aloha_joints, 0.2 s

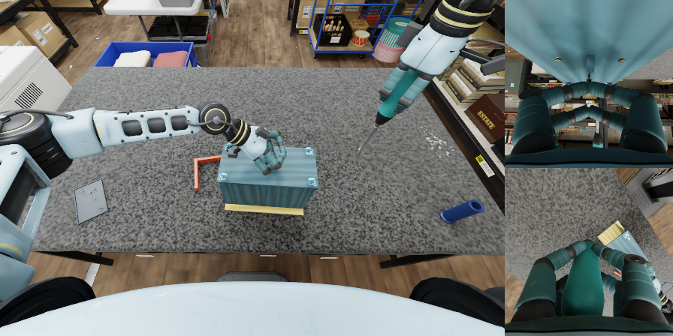R joints 103 62 -80 103 -80 108 89, 453 -286 1160, 3 0 -100, -71 71 -2, 6, tips 22 -11 128, 19 11 129, -19 4 126, -19 -8 127. L joints 79 32 -97 99 -68 36 45, 435 -83 978, -6 -77 -63, 100 -7 0, 0, tips 19 5 109, 19 -6 109, -19 -6 109, -19 6 109. Torso joints 748. Base. Head 0 58. Camera 123 -1 1433, 53 0 -85, 0 -100 0
[1.371, 0.551, -1.694, 1.725, -1.182, 0.623, 0.781, 0.00, 0.019, 0.005, 0.109, 0.019, -0.006, 0.109, -0.019, -0.006, 0.109, -0.019, 0.006, 0.109, 1.805, 1.076, -1.403, 1.804, -1.390, 1.884, 1.551, 0.05, 0.022, -0.011, 0.128, 0.019, 0.011, 0.129, -0.019, 0.004, 0.126, -0.019, -0.008, 0.127, 0.748, 0.000, 0.000, 0.000, 0.001, 1.013]

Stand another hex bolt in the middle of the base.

[1.486, 0.499, -1.770, 1.724, -1.247, 0.678, 0.928, 0.00, 0.019, 0.001, 0.107, 0.019, 0.001, 0.104, -0.019, 0.000, 0.104, -0.019, 0.000, 0.105, 1.805, 1.076, -1.403, 1.806, -1.389, 1.884, 1.553, 0.00, 0.018, 0.008, 0.118, 0.019, -0.020, 0.107, -0.019, -0.020, 0.109, -0.019, 0.018, 0.109, 0.749, 0.000, 0.000, 0.000, 0.000, 1.013]
